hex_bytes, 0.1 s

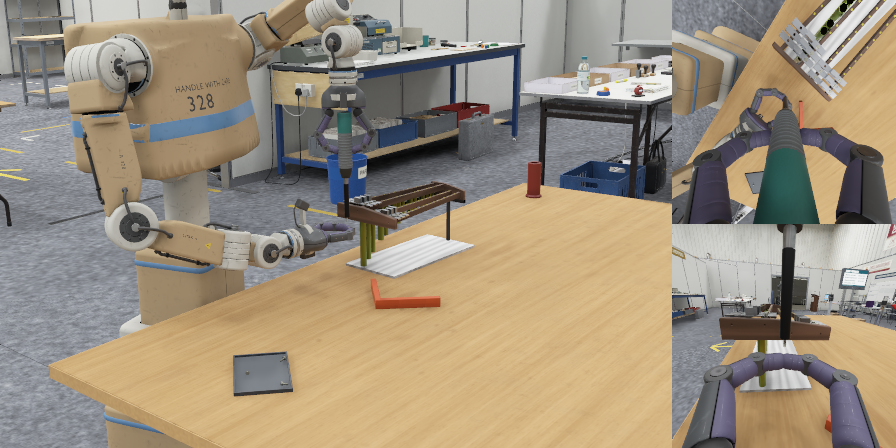R 14 518 1813, 76 -1 65, 65 0 -76, 0, tips 0 -6 130, 0 4 130. L 9 355 1809, -1 100 -2, 100 1 0, 24, tips 0 22 130, 0 -18 131. Base. Camera 640, -1 27 96, 100 3 0

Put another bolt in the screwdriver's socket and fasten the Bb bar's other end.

800800800800800800FF28008008008007F47FA7FB8057E08007F4649EE9800800800800800800800800800
